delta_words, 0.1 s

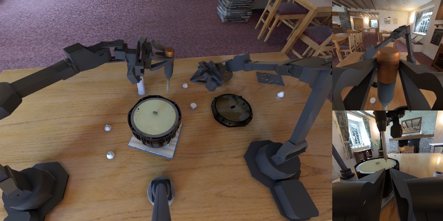R 113 451 484, -89 3 -46, -45 3 89, 7. L 12 292 421, 100 9 2, 1 1 -100, 31. Head -6 54. Camera 659, 0 81 59, 100 0 0

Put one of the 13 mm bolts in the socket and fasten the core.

R right 0 L left 6 down 10 near 4 cw 1 close 5
